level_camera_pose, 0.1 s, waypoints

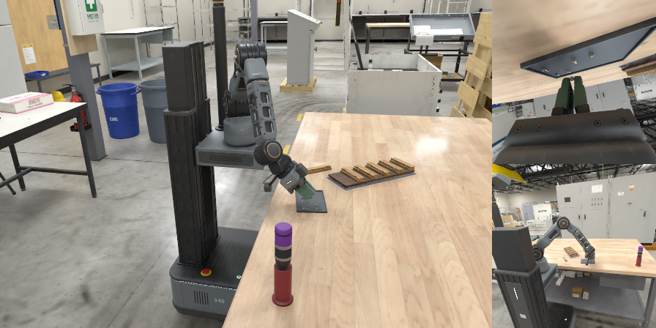R 187 569 1123, 69 72 -7, 18 -8 98, 6. Base. Camera 616, -1 38 92, 100 3 0
R547642531569572493518492598006 B500500500

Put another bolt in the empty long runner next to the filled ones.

R553641535565575489539479590000
